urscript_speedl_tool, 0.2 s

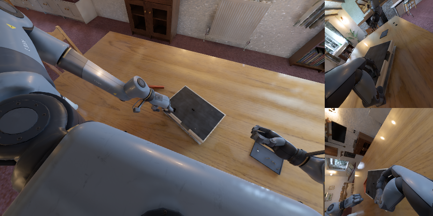R 382 460 125, -96 -5 28, 20 58 79, 0, tips 17 39 108, 24 50 109, 6 44 72, -13 41 64. L 2 553 272, 4 100 1, -100 4 3, 16, tips 17 -24 108, 26 -68 109, 6 -44 75, -13 -41 67. Base. Head 21 62. Camera 653, 0 88 47, 100 0 0

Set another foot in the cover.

speedl(in_tool([0.000, 0.000, 0.000, 0.00, 0.00, 0.00]), a=5) # right
rq_move(254) # right
set_thumb([0.000, 0.000, 0.000]) # right
set_index([0.000, 0.000, 0.000]) # right
set_middle([0.000, 0.000, 0.000]) # right
set_ring([0.000, 0.000, 0.000]) # right
speedl(in_tool([0.088, 0.189, 0.043, -0.01, 0.04, 0.27]), a=5) # left
rq_move(213) # left
set_thumb([0.000, 0.000, 0.000]) # left
set_index([0.000, 0.000, 0.000]) # left
set_middle([0.000, 0.000, 0.000]) # left
set_ring([0.000, 0.000, 0.000]) # left
set_base([0.000, 0.000, 0.00])
set_head([0.00, 0.00])
